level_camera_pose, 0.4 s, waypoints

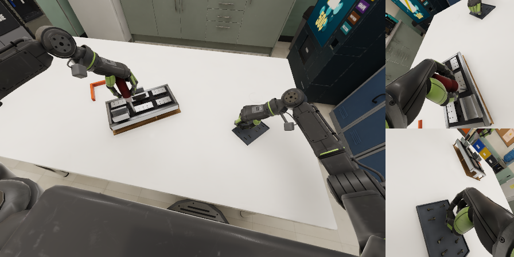R 223 542 371, -10 99 2, -98 -10 17, 0, tips 18 41 105, 19 54 107, 7 45 63, -10 43 56, -22 42 51. L -249 378 420, -5 100 -1, -84 -5 -54, 30, tips 15 -20 124, 24 -65 126, 7 -66 126, -10 -40 65, -21 -39 59. Base. Head 12 56. Camera 555, 0 83 56, 100 0 0
R556635343490599502402490517000t500500500i500500500m500500500r500500500l500500500 L438594355495600499416495446030t500500500i500500500m500500500r500500500l500500500 B500500500 E500500

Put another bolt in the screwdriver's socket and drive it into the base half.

Rt501504497i501498498 L437595355493600498416493446012t501483497i498508497m499506496r500500497l501500497 B500499500 E503500
